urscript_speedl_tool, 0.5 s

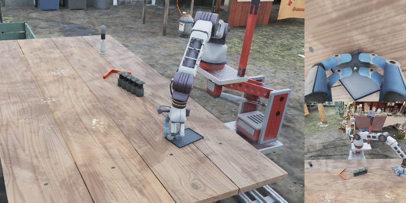R 143 771 1258, -8 100 -2, -21 0 98, 15, tips 18 -16 131, 18 15 130, -18 15 131, -18 -16 130. Base. Camera 1544, 3 44 90, 100 -7 0

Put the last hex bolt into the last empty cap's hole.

speedl(in_tool([-0.001, 0.000, 0.012, 0.00, 0.00, 0.02]), a=5)
rq_move(227)
set_thumb([0.000, 0.004, -0.001])
set_index([0.000, -0.003, -0.001])
set_middle([0.000, -0.002, 0.000])
set_ring([0.000, 0.002, 0.000])
set_base([0.000, 0.000, 0.000])
